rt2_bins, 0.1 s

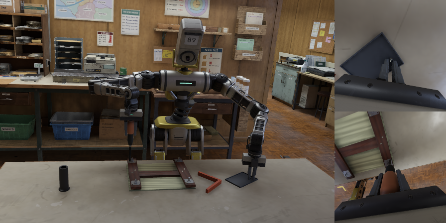R 361 -319 956, -1 1 -100, 0 -100 -1, 34. L 499 297 775, 0 0 -100, 27 96 0, 10. Base. Camera 1874 -374 1515, -95 15 -28, 14 99 6

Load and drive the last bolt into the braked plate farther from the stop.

0 128 128 130 128 128 128 198 128 128 128 128 128 128 232 128 128 128
